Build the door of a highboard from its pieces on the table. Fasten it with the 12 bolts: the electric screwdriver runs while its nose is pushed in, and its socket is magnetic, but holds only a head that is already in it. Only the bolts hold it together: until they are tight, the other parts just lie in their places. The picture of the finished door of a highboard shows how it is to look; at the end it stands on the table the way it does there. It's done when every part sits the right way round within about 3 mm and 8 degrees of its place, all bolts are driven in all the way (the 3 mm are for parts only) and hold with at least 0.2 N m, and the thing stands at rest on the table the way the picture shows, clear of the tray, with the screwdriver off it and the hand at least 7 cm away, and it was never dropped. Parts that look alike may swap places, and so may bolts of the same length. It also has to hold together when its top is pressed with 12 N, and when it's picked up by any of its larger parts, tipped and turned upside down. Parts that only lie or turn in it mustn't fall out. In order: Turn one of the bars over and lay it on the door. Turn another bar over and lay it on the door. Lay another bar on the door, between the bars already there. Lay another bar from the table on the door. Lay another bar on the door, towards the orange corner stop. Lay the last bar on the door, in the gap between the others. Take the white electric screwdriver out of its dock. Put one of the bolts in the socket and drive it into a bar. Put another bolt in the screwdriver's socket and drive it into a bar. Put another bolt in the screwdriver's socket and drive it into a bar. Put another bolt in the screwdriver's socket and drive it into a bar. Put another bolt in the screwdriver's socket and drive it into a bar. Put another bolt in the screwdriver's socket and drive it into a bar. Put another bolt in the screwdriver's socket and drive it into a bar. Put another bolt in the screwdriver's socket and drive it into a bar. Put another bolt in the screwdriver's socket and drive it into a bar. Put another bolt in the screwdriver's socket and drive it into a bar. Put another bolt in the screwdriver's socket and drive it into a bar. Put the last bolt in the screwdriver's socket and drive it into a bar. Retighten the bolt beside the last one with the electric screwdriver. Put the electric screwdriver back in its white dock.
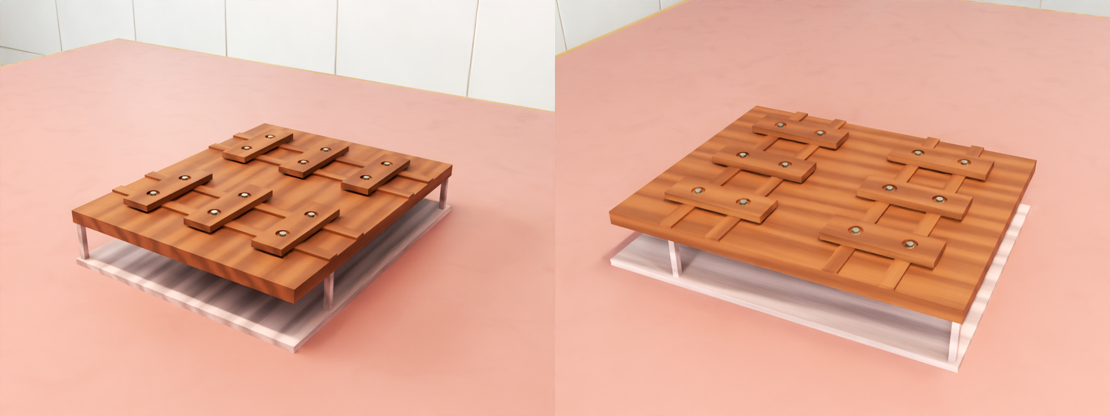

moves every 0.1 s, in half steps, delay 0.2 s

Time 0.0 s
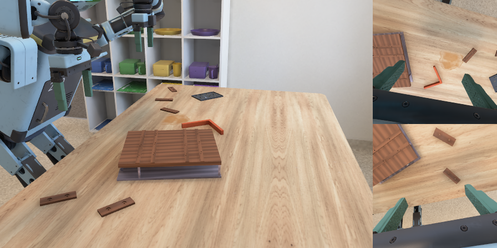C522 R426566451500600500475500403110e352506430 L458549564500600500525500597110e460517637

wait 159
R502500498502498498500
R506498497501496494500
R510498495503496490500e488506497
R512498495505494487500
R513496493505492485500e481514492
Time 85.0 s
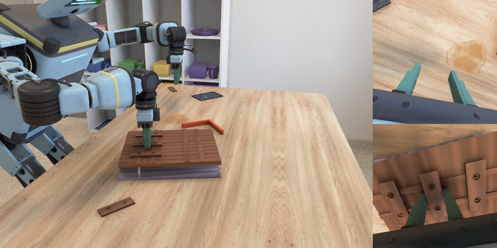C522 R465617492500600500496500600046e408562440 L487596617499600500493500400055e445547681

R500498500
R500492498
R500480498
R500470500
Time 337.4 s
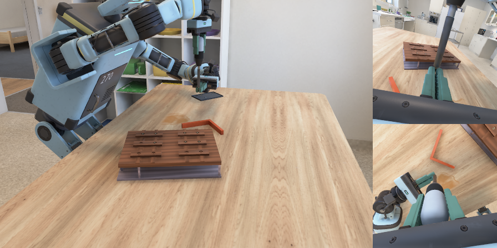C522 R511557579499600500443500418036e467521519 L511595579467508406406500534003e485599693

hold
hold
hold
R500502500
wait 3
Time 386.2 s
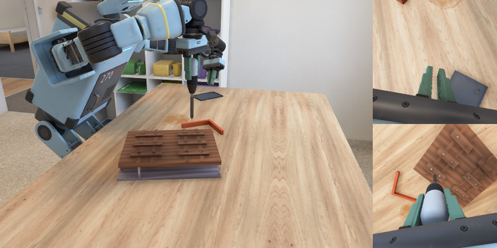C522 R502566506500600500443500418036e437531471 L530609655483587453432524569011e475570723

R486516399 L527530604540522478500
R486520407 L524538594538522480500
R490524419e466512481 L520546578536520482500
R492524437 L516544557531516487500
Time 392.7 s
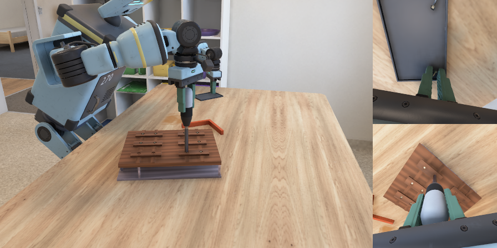C522 R498579474500600500443499418036e425544461 L535630685500600500473500596011e471571726

L502500500
R500510500 L502500500500500500489
R500512500
hold
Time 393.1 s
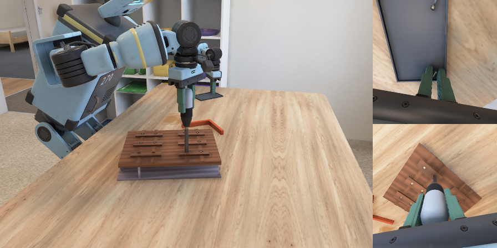C522 R498580474500600499443499418036e425544461 L535630685500600500473500596011e471571726

hold
R500512498 L500500498
L495498492
L491496487
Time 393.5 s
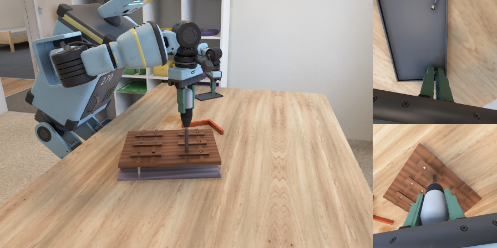C522 R498580474500600499443499418036e425544461 L535630685500600500473500596006e471571726

R500512500 L489500487
L491504489
hold
L500502496500502500514
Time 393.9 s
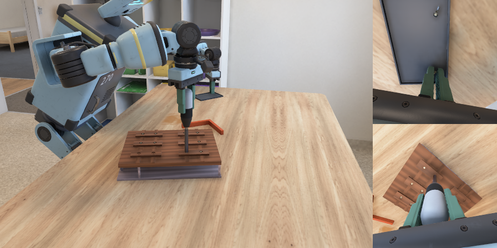C522 R498580474500600499443500418036e424544461 L533630682500600500473500596006e470571727

R502512498 L500500498500502500506
hold
R500512500
R500512500
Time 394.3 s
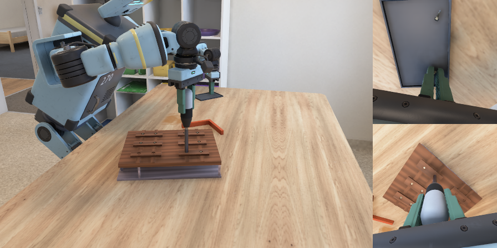C522 R498580474500600500443500418036e425544461 L533630682500600500474500597006e470571727

hold
hold
L506500499
R500514500 L512500501
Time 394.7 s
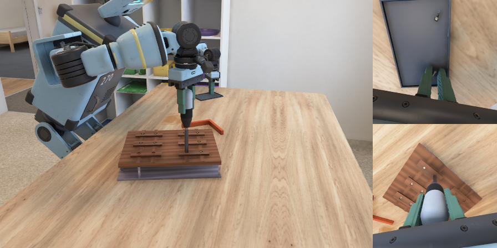C522 R498581474500600500443499418036e425544461 L533630682500600500474500597012e470571727

L514498501
L512498503
hold
hold
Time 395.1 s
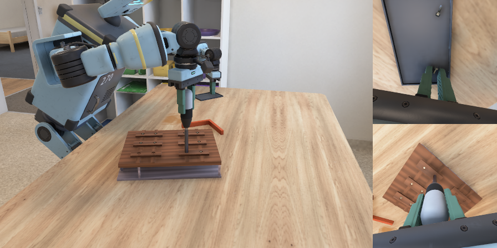C522 R498581474500600499443499418036e424544461 L535630682500600500474500597012e472572726

hold
hold
hold
hold
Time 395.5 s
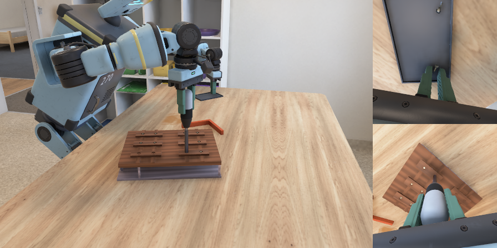C522 R498581474500600499443499418036e424544461 L536630682500600500474500597012e472572726

hold
hold
hold
hold
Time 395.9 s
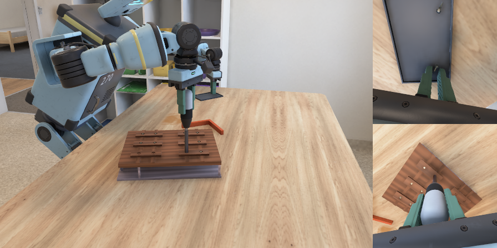C522 R498581474500600499444499417036e424544461 L535630682500600500474500597012e472572726

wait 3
L502502498
L502504498
hold
L500504500
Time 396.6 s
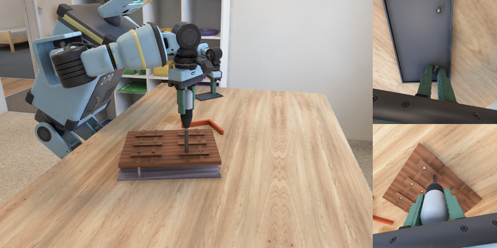C522 R498581474500600499443499418036e424544461 L536630682500600500474500597012e472572725

L500502500500500502488
R502514500
L502502498500500500500
hold
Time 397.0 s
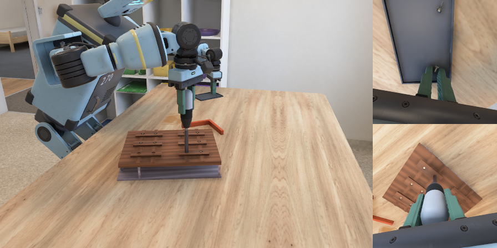C522 R498581474500600499443499418036e424544461 L536631682499600500474500597002e472572725

hold
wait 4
L500502500500500500509
hold
hold
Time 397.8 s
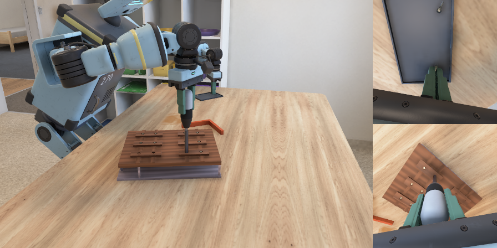C522 R498581474500600499443499418036e425544461 L536631682500600500474500597002e472572725

hold
hold
hold
hold
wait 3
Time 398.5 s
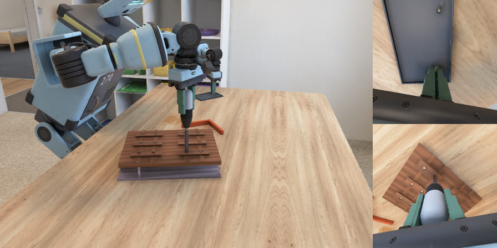C522 R498581474500600499443499418036e425544461 L535631682500600500474500597002e472572725

R500512498 L502500500
R500508498 L502490500
R500500500 L500476498
R500490500 L497460490494496503500
R500480504 L496450478486490505500
R502472520 L489444453475482511500
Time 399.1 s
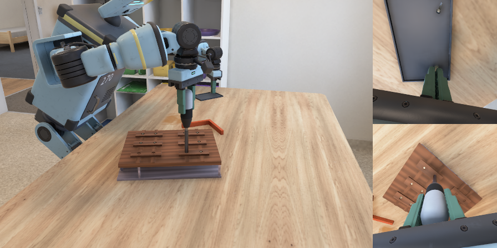C522 R498580474500600500443499418036e425544461 L535627682500600499474500596003e472571726

R506468542 L481442430466476518500
R511472565 L477454412462474520500
R513476583 L476464400462474522500
R516476595e537478524 L473474394462474524500
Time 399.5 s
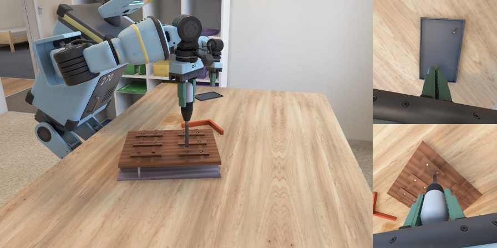C522 R499575480500600500443500418036e428542463 L533615670492597478459516590003e474571724

R516474599e537462530 L473478394464476526500e514518482
R514472599 L473482394465478528500
R514472599e544470538 L475482396465478528500
R514478597 L473484396467480530500
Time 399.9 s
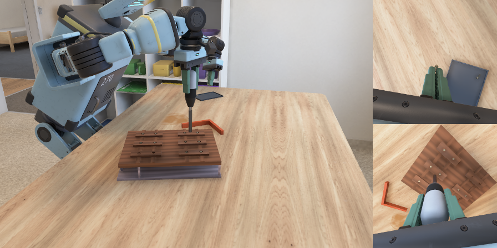C522 R502569501499600500443499418036e437535470 L527609647482585451439529573003e477575720

R514474597 L473480396467482532500
R514474601e543462552 L473478396467482532500
R516474599e538452556 L474478398467484534500
R516474599 L476478398469486533500
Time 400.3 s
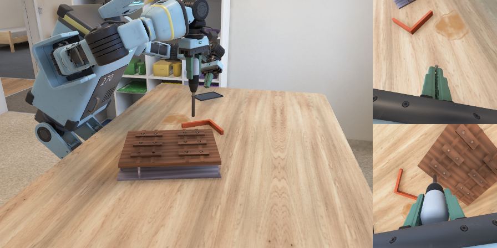C522 R505565523499600500443499418036e447529480 L521605623473564428422529555003e480583714

R516476599 L476478398469486535500
R516474597e537474571 L476476400470488537500
R514472599 L478476402469490535500e509548447
R514474599 L479480410473494533500
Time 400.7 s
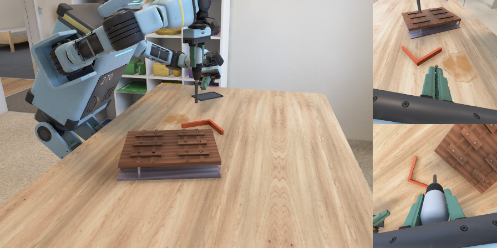C522 R509559545499600500443499418036e456522495 L516599600468537413410517540003e483593704

R514476597 L482482421477496529500
R513480587 L486490443482496522500
R512478577 L493492467489498513500
R508484556 L495494486495500507500
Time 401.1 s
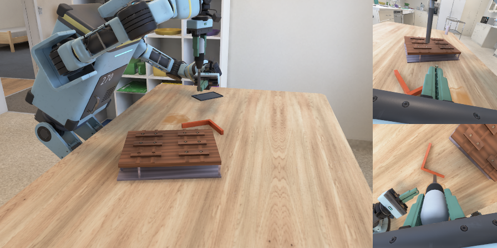C522 R512554567499600500443499418036e463518513 L511595582466512407406502535003e483602693

R505490534 L498498496
R503496514
R500498504
hold
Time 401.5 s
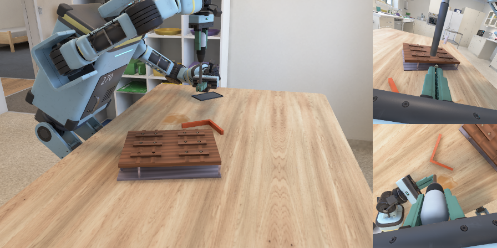C522 R513551578499600500443499418036e465517521 L511594579466507406406499534003e483604691

hold
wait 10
R496500504
R493504507
R489508509
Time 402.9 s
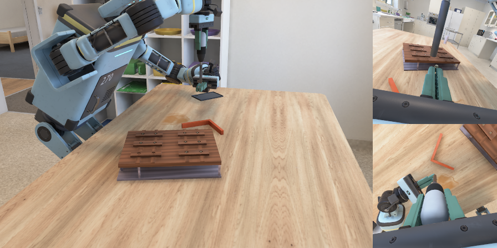C522 R513552578500600500443500418036e465517521 L511594579466507406406500534003e483604691

R491508507
R494508505
R498510500
R498512500
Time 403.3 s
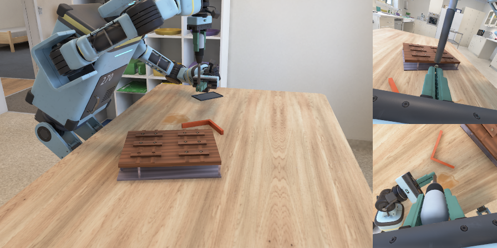C522 R511554579500600500443500418036e465518521 L511594579466507406406500534003e483604691

R498512500
R500512500
R500514500
R500510500
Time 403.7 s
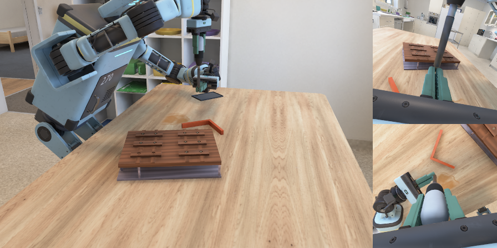C522 R511556579500600500443500418036e466519520 L511595579466508406406499534003e483603691

hold
hold
hold
hold
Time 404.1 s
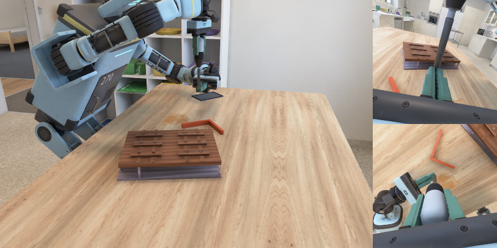C522 R511557579500600500443499418036e466519520 L511595579466508406406499534003e483603691

R500502500
hold
hold
hold
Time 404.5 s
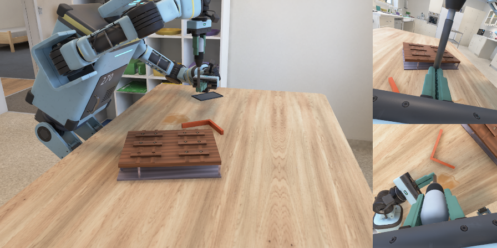C522 R511557579500600500443500418036e466519520 L511595579466508406406500534002e483603691

hold
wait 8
R500500500
R500496500 L500498500500500500515
hold
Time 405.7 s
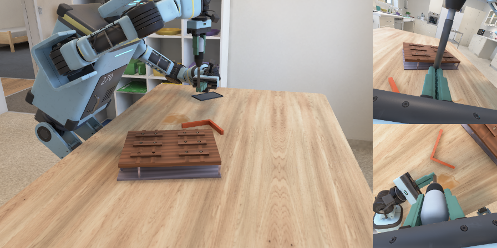C522 R511557579500600500443500418036e466519520 L511595579466508406406500534002e483603691

hold
R500498500
R500494500 L500502502
R498484498 L505500514
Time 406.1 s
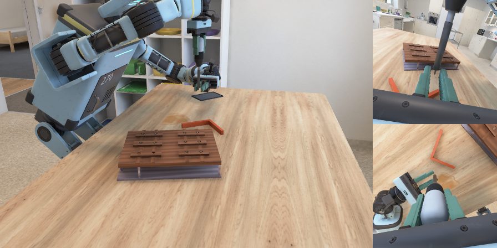C522 R511557579500600500443500418036e466519520 L511594579466508406406500534017e484603691

R495478492 L509500527
R491486475 L510502541507498505500
R483498453e483494451 L509506553517498510497
R472506426 L503512568536496518509
